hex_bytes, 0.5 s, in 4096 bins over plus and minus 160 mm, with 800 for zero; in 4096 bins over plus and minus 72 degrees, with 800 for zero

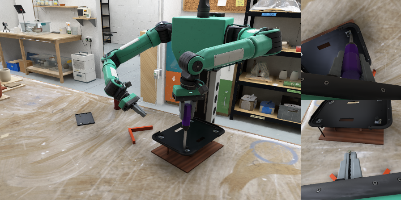R -31 528 1098, 76 52 -39, -46 0 -89, 2. L 142 411 847, -1 100 4, -98 0 -20, 29. Base. Camera 650, 0 38 92, 100 -1 0

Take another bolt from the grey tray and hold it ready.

8A480B8AF7BE865831F72800800800800800800FFF800800800
